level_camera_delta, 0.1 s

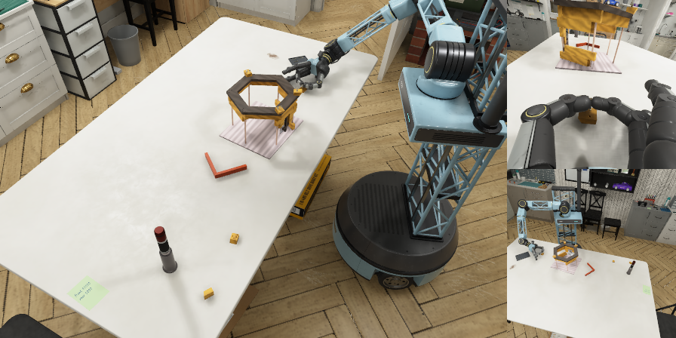R 234 1115 1579, -62 22 -75, -78 -8 62, 0, tips 0 -13 158, 30 100 174, 0 9 160, -30 106 172. Base. Camera 1154, 0 73 68, 100 0 0

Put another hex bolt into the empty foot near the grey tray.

R500501500500500500501t500503498i500500500m500495497r500505497 B500500500
